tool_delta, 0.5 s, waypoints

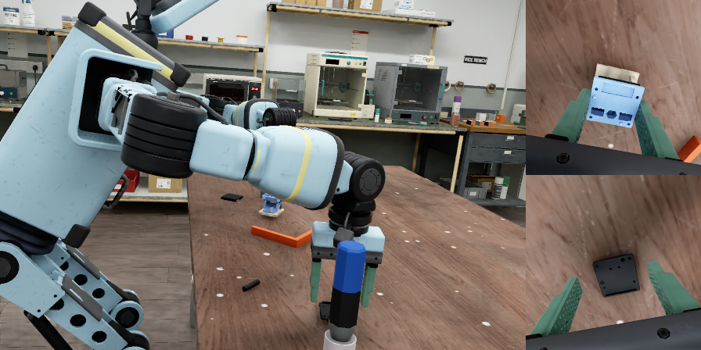R 157 374 727, 0 100 1, -100 0 5, 74. L 55 359 1268, 0 100 0, 93 0 -36, 48. Base. Camera 422, 2 23 97, 100 -7 0

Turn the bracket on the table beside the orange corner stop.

L500500512500500478487
